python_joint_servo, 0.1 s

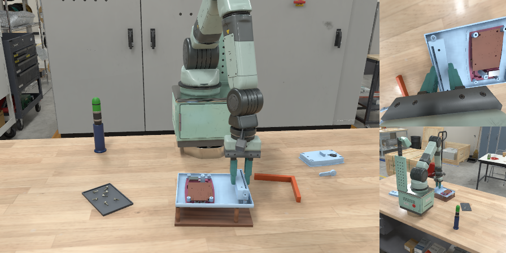R joints -5 44 4 118 -15 15 -151, 423 26 97, 6 -1 -100, -13 -99 0, 28. Camera 1257 -218 573, -93 11 -35, 11 99 1
arm.servo_j([-0.082, 0.770, 0.072, 2.066, -0.261, 0.262, -2.633])
arm.gripper.move(0.028)

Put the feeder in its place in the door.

arm.servo_j([-0.079, 0.774, 0.076, 2.064, -0.261, 0.269, -2.634])
arm.gripper.move(0.000)
